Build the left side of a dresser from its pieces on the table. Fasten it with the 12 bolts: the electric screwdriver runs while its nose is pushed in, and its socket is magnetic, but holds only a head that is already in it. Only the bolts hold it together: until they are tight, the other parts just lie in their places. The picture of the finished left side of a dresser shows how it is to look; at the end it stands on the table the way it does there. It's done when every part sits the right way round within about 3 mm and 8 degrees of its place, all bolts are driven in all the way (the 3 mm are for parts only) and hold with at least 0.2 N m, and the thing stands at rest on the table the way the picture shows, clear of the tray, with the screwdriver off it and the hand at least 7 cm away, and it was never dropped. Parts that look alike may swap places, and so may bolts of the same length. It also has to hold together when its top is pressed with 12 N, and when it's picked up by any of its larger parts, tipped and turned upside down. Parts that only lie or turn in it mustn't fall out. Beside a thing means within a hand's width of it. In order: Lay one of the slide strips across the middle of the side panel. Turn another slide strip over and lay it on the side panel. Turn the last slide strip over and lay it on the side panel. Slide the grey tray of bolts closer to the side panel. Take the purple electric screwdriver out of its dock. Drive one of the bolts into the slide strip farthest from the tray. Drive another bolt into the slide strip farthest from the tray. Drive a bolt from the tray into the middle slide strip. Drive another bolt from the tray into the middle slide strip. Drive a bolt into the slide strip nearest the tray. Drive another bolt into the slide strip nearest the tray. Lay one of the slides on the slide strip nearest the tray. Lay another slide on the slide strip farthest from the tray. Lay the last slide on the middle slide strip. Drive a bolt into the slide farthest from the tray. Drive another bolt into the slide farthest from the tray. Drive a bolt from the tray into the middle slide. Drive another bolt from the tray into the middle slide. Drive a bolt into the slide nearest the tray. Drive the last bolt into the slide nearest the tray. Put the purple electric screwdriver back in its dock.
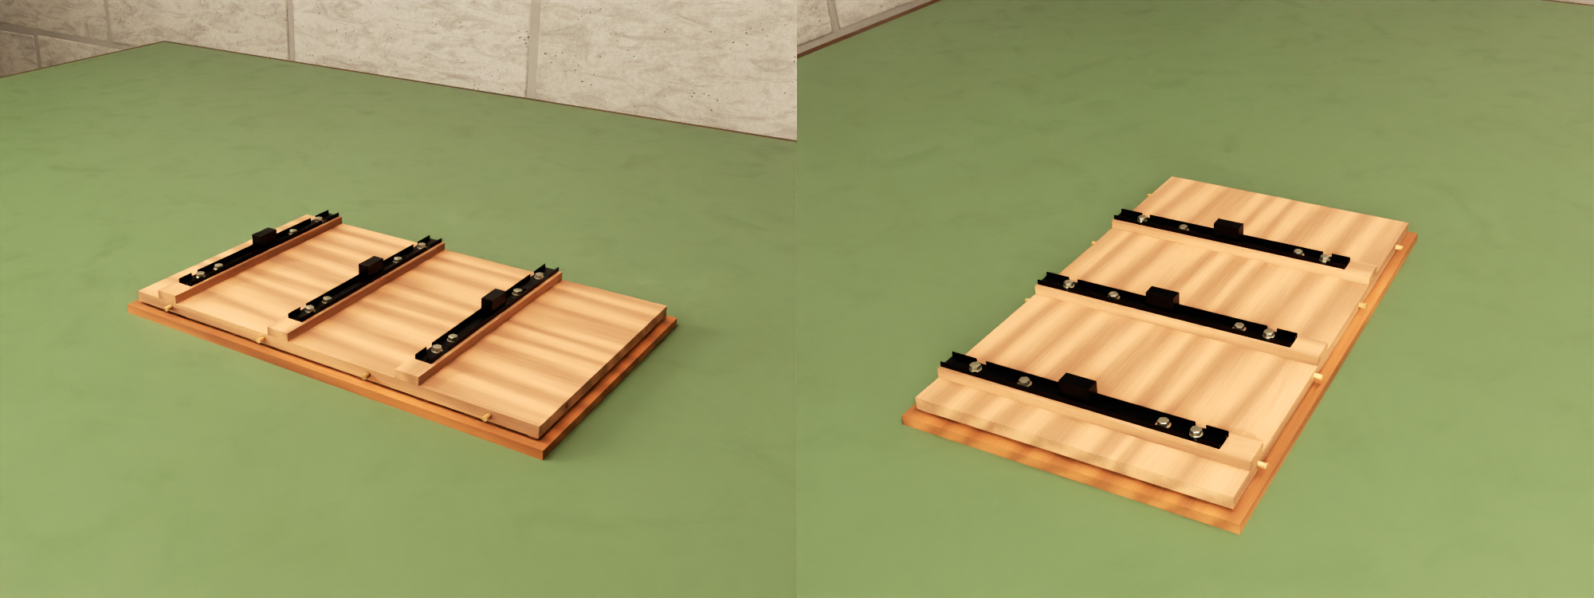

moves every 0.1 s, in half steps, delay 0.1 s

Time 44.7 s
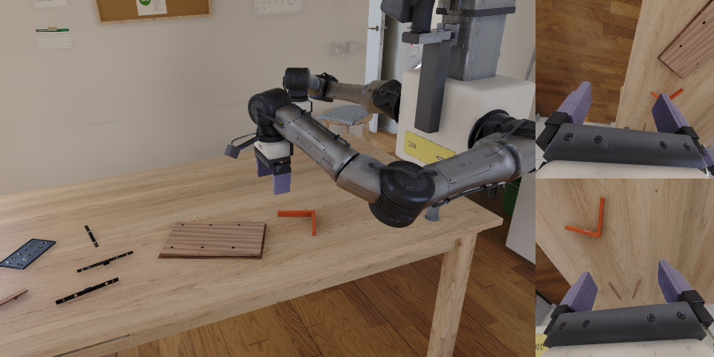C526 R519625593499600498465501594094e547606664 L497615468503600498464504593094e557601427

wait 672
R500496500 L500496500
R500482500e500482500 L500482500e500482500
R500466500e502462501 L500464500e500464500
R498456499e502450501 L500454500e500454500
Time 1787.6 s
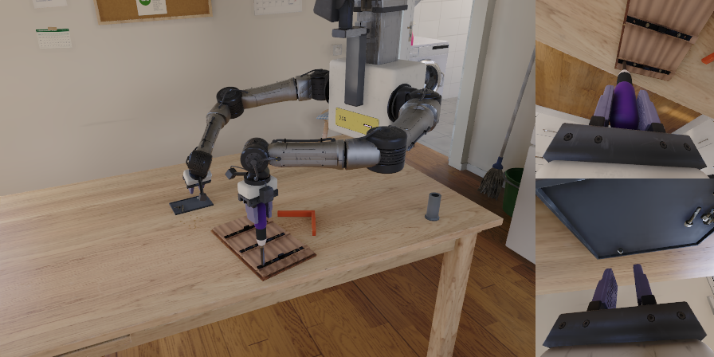C526 R416685614473583549412500452028e453615661 L484653491499600496579504561034e567605495

hold
hold
Le502540501
L502510501
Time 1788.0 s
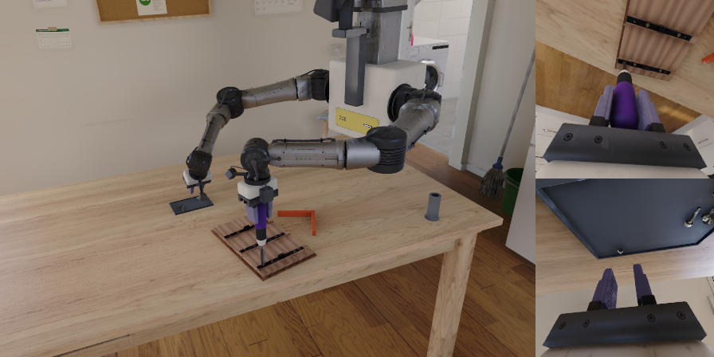C526 R416685614473583549412500452028e453615661 L484652491499600496579504561034e566608495

L502512501
hold
hold
L502510501
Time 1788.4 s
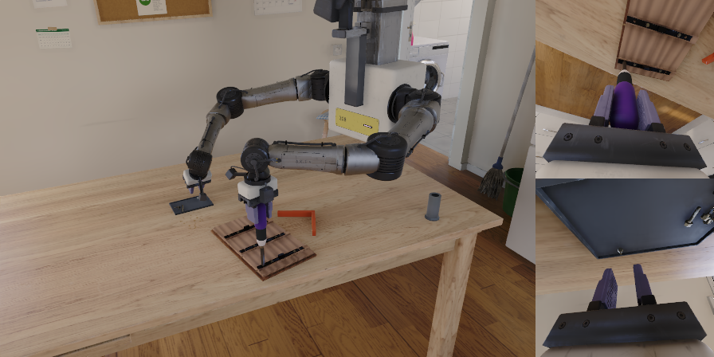C526 R416685614473583549412500452028e453615661 L484653491499600496579504561034e567610495

L502512501
hold
hold
hold
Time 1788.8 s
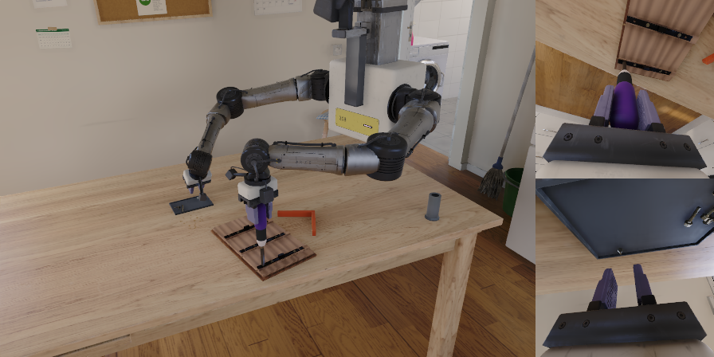C526 R416685614473583549412500452028e453615661 L484653491499600495579504561034e567610495

hold
hold
hold
L500510500
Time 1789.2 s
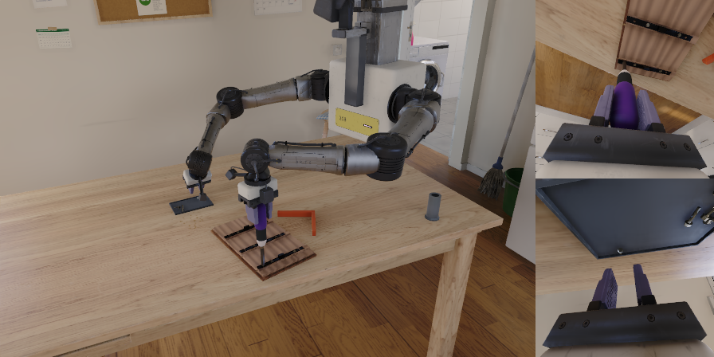C526 R416685614473583549412500452028e453615661 L484653491499600495579504561034e567610495

R502502501500500500481
R500504500 L502510501
R500506500 L502510501
R500510500
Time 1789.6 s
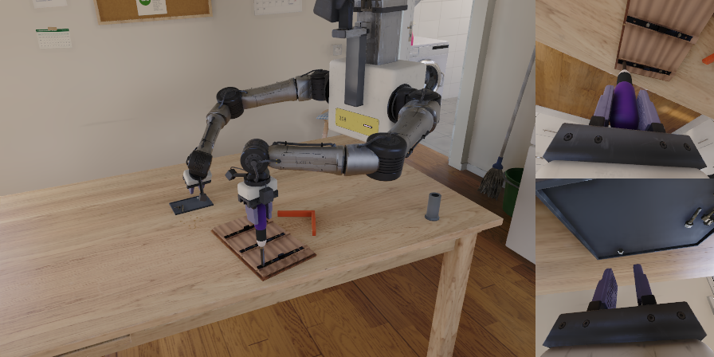C526 R416686614473583549412500452025e453616660 L484653491499600495579504561034e567610495

R500512500
R501510498 L502510501
R501508498 L502512501
R500510500
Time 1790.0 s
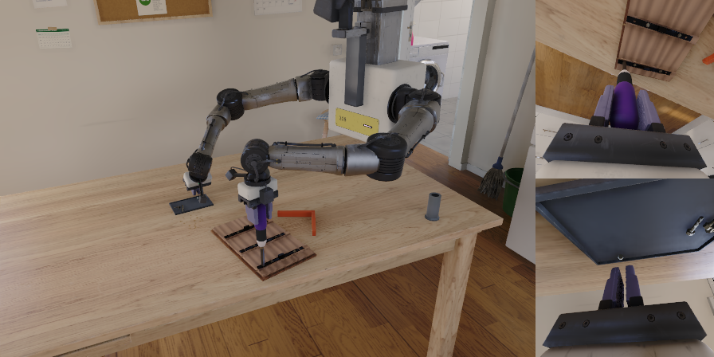C526 R416688613473583549412500452008e453617659 L484654491499600495579504561034e567610495

R502512501
R502510501
R502508501
R502510501
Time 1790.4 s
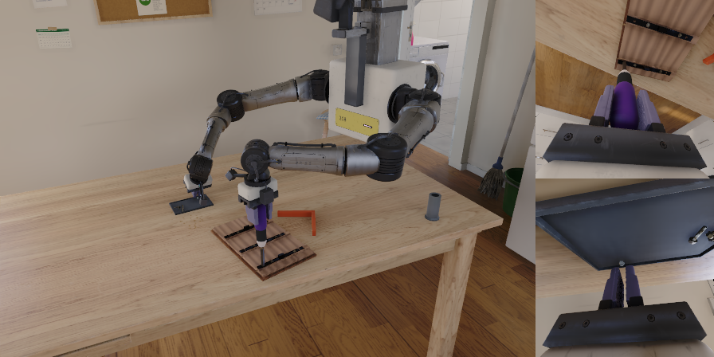C526 R416690613473583549412500452008e454618659 L484654491499600495579504561034e567610495

R502510501 L500512500
R502508501
R502500501 L502510501
hold
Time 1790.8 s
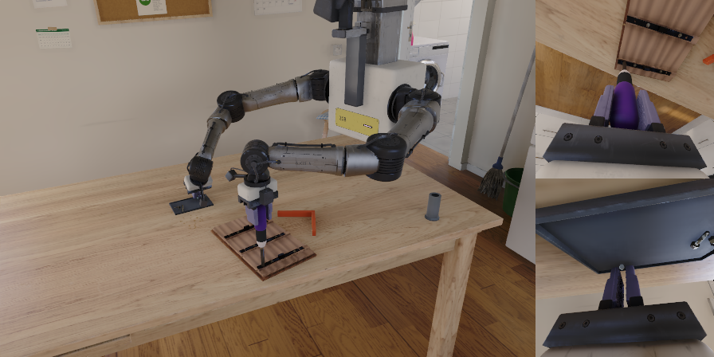C526 R416691613473583549412500452008e454619659 L484654491499600496579504561034e566610495

hold
hold
hold
hold
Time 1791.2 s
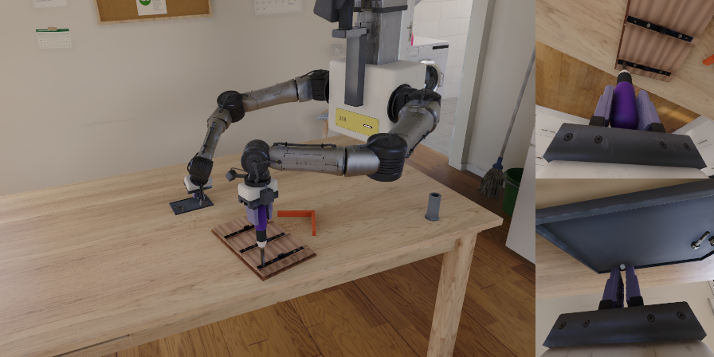C526 R417691613473583549412500452008e454619659 L484654491499600496579504561034e567610495

hold
R500500503500500500497 L502512501
hold
hold
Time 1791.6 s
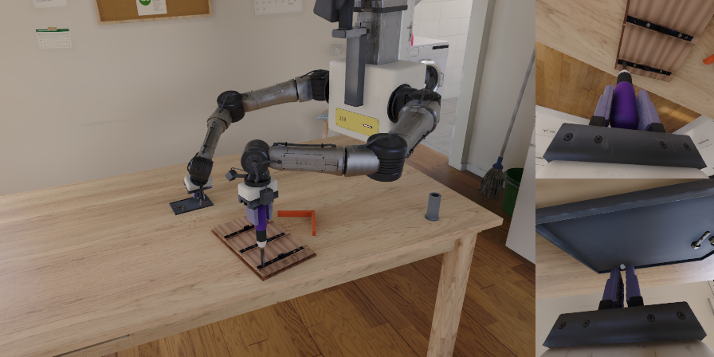C526 R417691613473583549412500452008e454619659 L484654491499600495579504561034e567610495

R500500500501500498506
hold
R502502501500500500497
R502502501500500500497
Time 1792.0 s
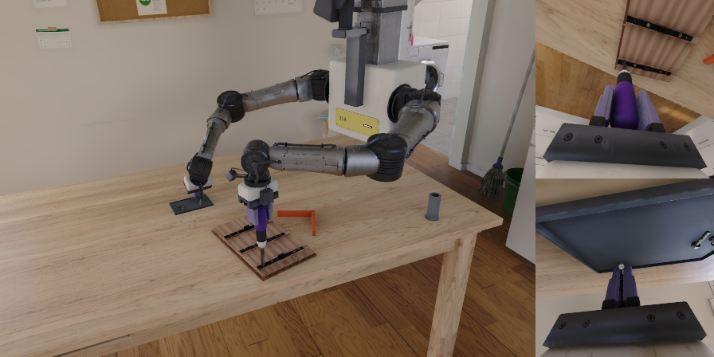C526 R416691613474583549412501452004e454619659 L484654491499600495579504561034e567610495

hold
hold
hold
hold
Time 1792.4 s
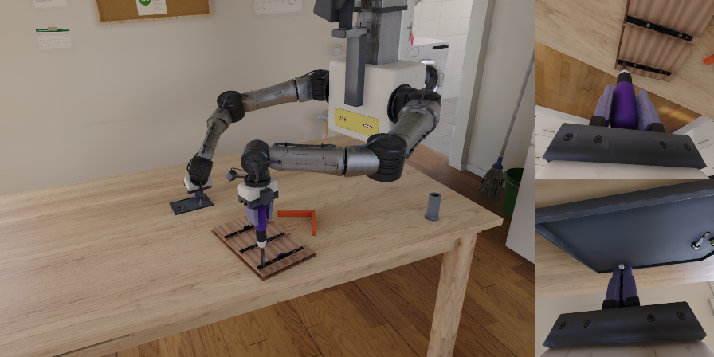C526 R416691613474583549412501452002e454619659 L484654491499600495579504561034e567610495

hold
R502500501500500500506
hold
hold
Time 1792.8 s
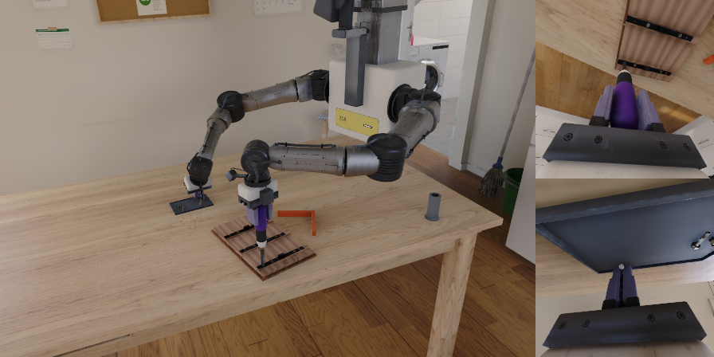C526 R417691613474583549412501452002e454619659 L484654491499600495579504561034e567610495

hold
hold
hold
hold
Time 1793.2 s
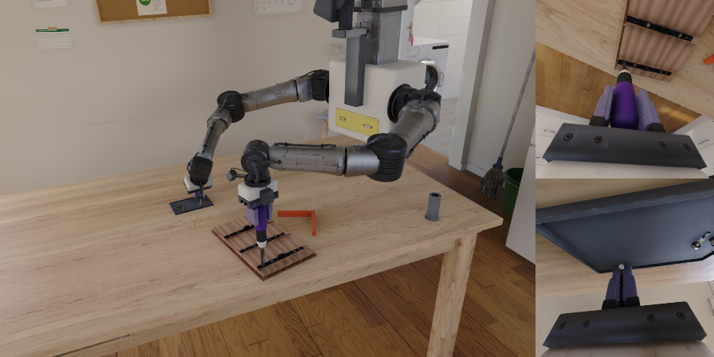C526 R417691613474583549412501452002e454619659 L484654491499600495579504561034e567610495

hold
hold
hold
hold
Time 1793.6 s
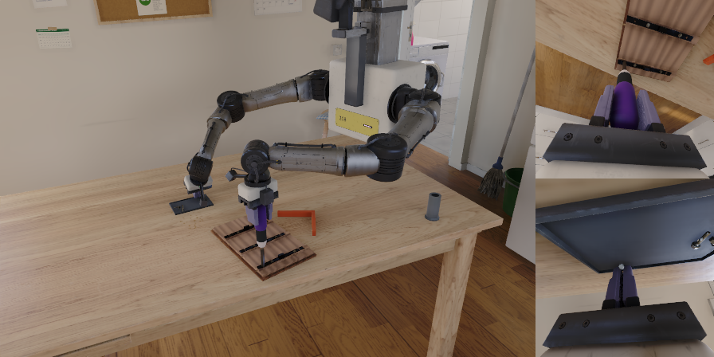C526 R417691613474583549412501452002e454619659 L484654491499600495579504561034e567610495

hold
hold
hold
hold
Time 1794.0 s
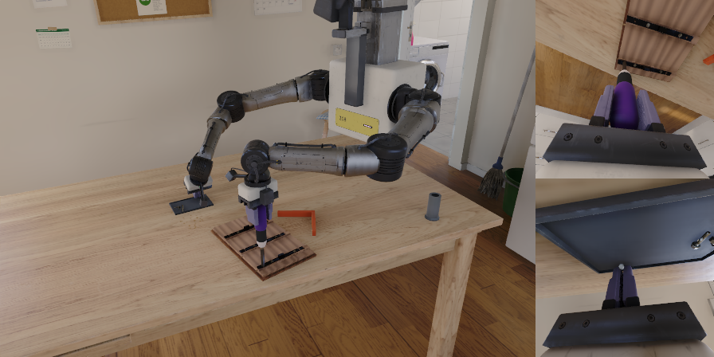C526 R417691613474583549412501452002e454619659 L484654491499600495579504561034e567610495

hold
hold
hold
R502498501499500502500 L502510501
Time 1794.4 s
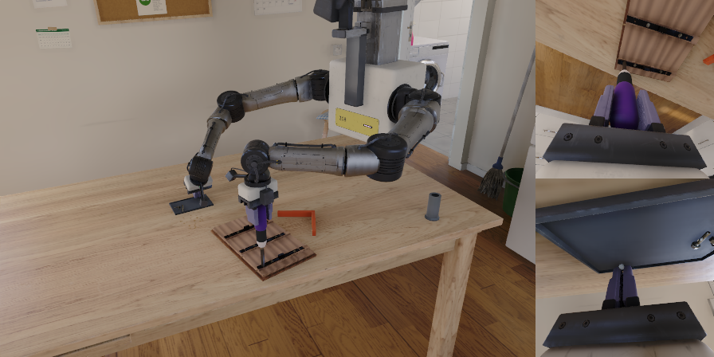C526 R417691613474583549412501452002e454619659 L484654491499600495579504561034e567610495

R503494500497500500500 L502508501
R505488496492500501500 L502504501
R512484491485500503500 L500504500
R518484486478500506500 L500504503
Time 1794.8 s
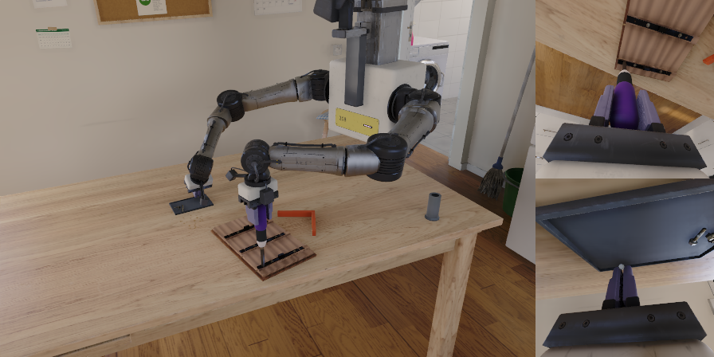C526 R417689612473585545412497452002e453617662 L485654491498600495579504561034e567610495

R524484478471500505500 L502502504499500502500
R528484474467500507500 L508502506497500508500
R529488472464500507500 L514504511494500511500
R531490471464498507500 L521504516491500515500
